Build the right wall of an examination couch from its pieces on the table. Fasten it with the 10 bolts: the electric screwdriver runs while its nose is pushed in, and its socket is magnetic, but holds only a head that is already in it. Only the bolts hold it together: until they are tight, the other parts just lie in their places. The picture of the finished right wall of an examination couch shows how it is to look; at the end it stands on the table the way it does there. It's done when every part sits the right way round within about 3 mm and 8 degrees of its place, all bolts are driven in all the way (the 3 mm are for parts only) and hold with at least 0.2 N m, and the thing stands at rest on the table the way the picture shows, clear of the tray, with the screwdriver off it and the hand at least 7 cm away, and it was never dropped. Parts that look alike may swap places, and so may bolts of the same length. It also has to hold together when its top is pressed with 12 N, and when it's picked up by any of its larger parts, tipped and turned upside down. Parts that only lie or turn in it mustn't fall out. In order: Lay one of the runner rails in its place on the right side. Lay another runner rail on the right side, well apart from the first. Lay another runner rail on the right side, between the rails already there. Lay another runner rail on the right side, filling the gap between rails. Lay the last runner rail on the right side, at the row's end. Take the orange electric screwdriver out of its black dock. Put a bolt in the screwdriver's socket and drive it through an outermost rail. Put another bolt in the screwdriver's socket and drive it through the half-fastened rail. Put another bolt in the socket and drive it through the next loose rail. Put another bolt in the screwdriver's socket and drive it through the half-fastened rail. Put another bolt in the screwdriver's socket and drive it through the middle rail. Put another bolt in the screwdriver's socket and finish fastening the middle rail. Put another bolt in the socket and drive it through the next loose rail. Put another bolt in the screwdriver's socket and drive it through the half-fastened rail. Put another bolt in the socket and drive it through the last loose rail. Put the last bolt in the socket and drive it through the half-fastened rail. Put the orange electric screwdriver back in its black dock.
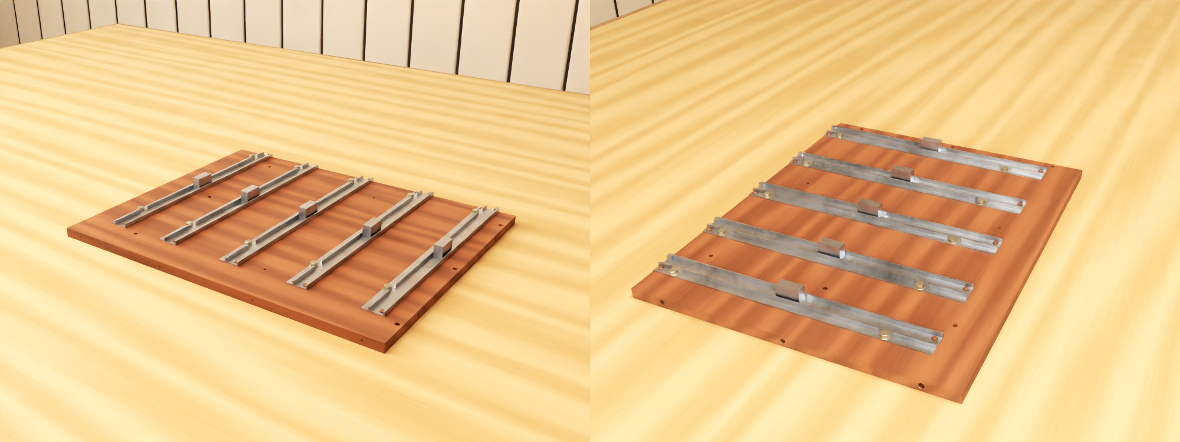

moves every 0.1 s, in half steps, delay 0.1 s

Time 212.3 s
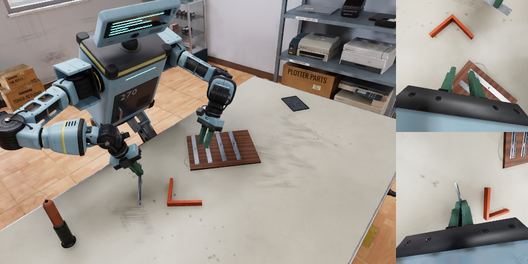C536 R435698459544589513586455523003e335631442 L487683474463584461439510579030e515657569

R604490531507456474500 L471502460492486517500
R601490531509456475500 L472504462492488517500
R594490530513456477500 L476520470494488519500
R581490527513458479500 L478518477494488519500
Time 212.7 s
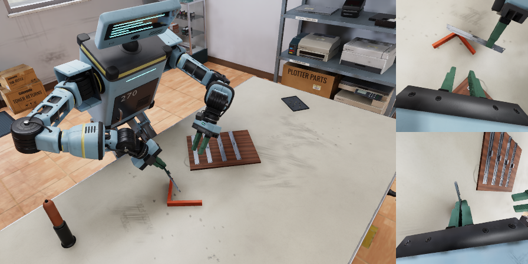C536 R456696466550579536565438544003e353634438 L482685466456576453431505572030e511662566

R566494522512462481500 L482518481495490517500
R548496516512470484500 L486514485496492513500
R530498511509480490500 L490508491498494509500
R516498506505490494500 L496504496
